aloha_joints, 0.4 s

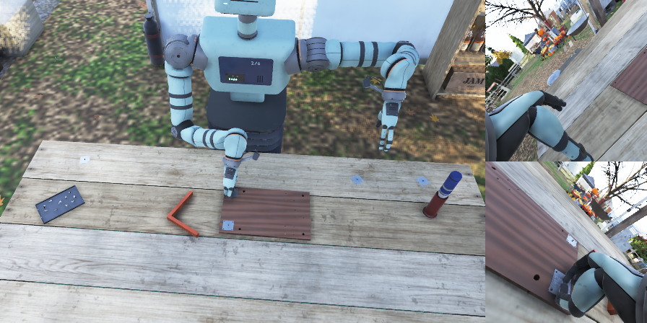R joints 28 7 -45 111 27 -126 105, 422 -25 767, 1 0 -100, 97 -22 1, 0, tips 14 31 90, 16 45 91, 5 37 59. L joints -23 85 57 123 116 -94 53, 376 436 1064, 0 0 -100, -100 0 0, 81, tips 13 10 103, 18 -89 104, 3 -89 105. Torso joints 209. Base. Camera 1201 86 1905, -63 -6 -77, -9 100 0
[-0.407, 1.488, 1.003, 2.154, 2.020, -1.645, 0.933, 1.00, 0.013, 0.010, 0.103, 0.018, -0.089, 0.104, 0.003, -0.089, 0.105, 0.481, 0.118, -0.777, 1.935, 0.474, -2.201, 1.825, 0.00, 0.014, 0.031, 0.090, 0.016, 0.045, 0.091, 0.005, 0.037, 0.059, 0.209, 0.000, 0.000, 0.000]

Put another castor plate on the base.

[-0.407, 1.488, 1.004, 2.155, 2.021, -1.646, 0.934, 1.00, 0.013, 0.010, 0.103, 0.018, -0.089, 0.104, 0.003, -0.089, 0.105, 0.463, 0.086, -0.765, 1.925, 0.453, -2.234, 1.855, 0.00, 0.014, 0.032, 0.089, 0.016, 0.044, 0.091, 0.005, 0.037, 0.059, 0.209, 0.000, 0.000, 0.000]
